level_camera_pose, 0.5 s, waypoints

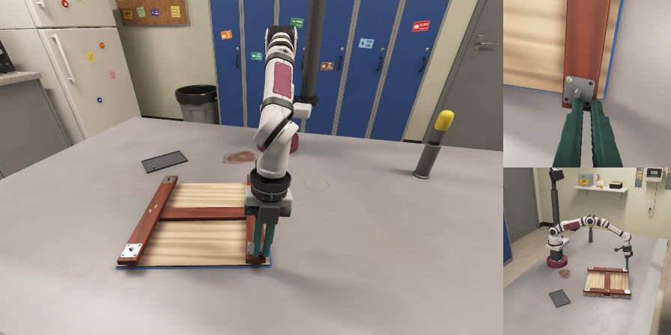R 12 386 313, -9 99 -9, 100 10 2, 8. Camera 434, -1 52 85, 100 2 0
R503597328491599491600510502008

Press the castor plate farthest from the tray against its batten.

R501597329490599491599510502000
